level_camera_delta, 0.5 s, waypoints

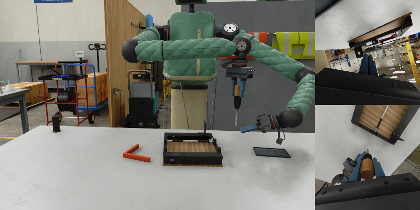R 360 194 1126, 0 100 -1, -59 0 81, 31. L 395 364 1125, -86 38 34, -49 -46 -74, 2. Camera 475, 0 21 98, 100 0 0

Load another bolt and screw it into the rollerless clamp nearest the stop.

R500499500500500500490 L489501502538487498499
